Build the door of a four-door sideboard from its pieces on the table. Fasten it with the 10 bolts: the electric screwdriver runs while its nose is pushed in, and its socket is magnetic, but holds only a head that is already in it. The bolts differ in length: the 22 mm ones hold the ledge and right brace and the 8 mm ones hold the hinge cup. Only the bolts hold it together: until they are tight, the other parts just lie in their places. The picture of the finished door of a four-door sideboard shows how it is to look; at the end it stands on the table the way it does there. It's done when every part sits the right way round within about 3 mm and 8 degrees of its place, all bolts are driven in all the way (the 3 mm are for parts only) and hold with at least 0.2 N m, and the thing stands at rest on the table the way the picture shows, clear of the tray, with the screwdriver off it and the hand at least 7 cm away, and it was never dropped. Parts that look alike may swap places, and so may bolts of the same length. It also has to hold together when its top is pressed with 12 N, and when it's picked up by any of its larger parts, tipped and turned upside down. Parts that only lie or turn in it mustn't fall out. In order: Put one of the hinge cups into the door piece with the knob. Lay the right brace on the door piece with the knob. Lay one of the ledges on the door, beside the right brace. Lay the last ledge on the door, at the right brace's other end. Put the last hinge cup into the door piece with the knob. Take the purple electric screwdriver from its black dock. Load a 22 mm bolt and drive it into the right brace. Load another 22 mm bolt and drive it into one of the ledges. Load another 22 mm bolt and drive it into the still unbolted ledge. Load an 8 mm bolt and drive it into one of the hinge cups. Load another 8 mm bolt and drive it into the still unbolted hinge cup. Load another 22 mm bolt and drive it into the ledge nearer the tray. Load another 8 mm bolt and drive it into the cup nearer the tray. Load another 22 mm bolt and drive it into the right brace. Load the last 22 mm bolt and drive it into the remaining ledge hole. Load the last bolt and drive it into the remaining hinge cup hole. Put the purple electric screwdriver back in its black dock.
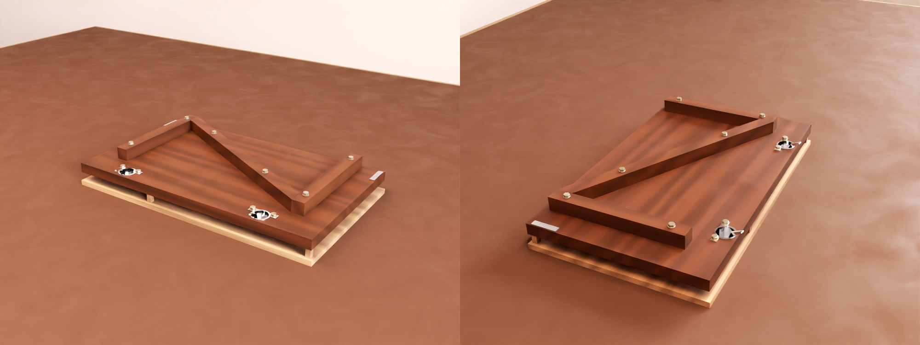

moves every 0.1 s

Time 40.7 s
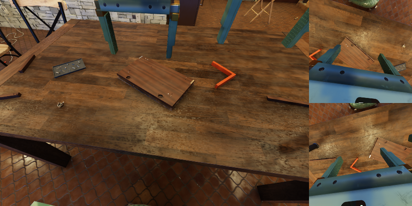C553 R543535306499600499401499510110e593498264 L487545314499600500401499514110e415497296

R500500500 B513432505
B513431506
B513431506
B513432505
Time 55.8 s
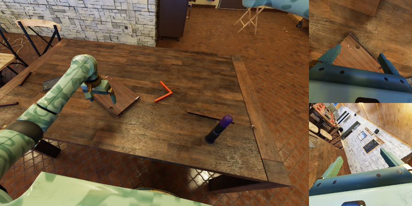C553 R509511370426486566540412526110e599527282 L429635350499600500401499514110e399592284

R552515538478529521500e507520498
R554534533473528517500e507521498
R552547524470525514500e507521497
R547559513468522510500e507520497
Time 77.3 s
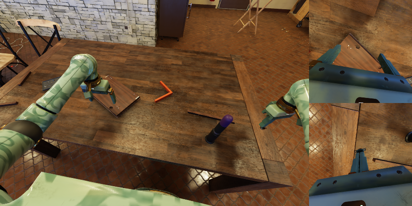C553 R625641319489599488405486473001e603589257 L429634350499600500401499514110e399592284

R498494498501468505500
R497494497502468505500
R497495497502469505500
R497495497502469505500
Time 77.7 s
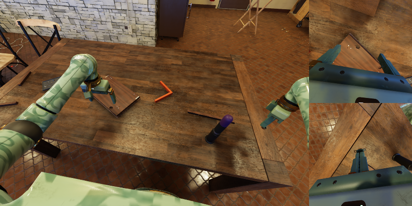C553 R624639319488598485429481432001e604588257 L429634350499600500401499514110e399592284

R497495498502469505500
R497495498502469505500
R497495497503469506500
R497495497503469506500
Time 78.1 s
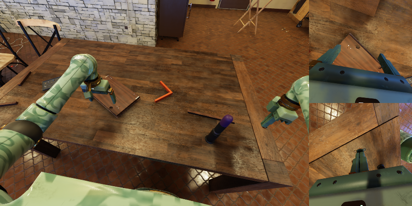C553 R622637318487598484470480407001e605587257 L429634350499600500401499514110e399592284

R498495497502469506500
R497494497502468506500
R497494497503468507500
R497494497504469507500e504496498
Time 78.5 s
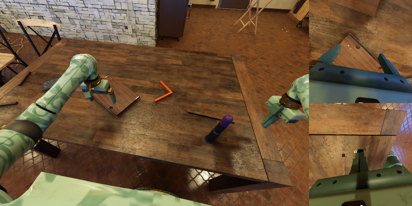C553 R620635318486597481519484403001e605587257 L429634350499600500401499514110e399592284

R497494498504469507500
R497495498503469507500e507493498
R497495498503470507500
R498494498503472506500e506494498
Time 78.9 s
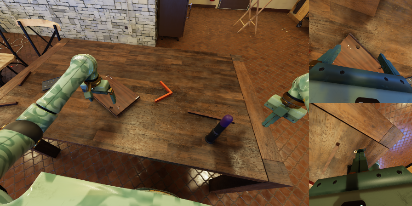C553 R618633317485597480561493421001e608585256 L429634350499600500401499514110e399592284

R498495498503476506500e506494498
R499497498502483504500
R499498499502490503500
hold
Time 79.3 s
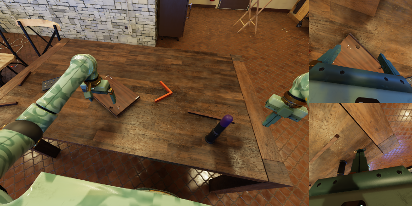C553 R618632317484597479578499437001e609583256 L429634350499600500401499514110e399592284

R500499499500499500500
R500500499
hold
hold
B502505500
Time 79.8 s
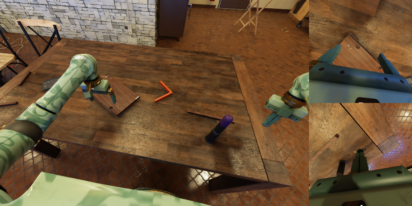C553 R618632316485597479578499437001e609583256 L429634350499600500401499514110e399592284

B507515500
B512525500
B516535500
B519543500
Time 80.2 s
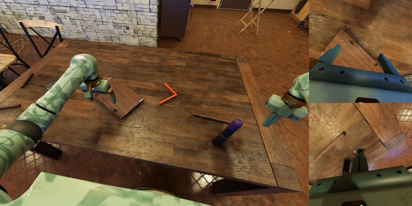C553 R617632317485597479578499437001e609583256 L429634350499600500401499514110e398592284

B522549500
B524553500
B525555500
B525555500
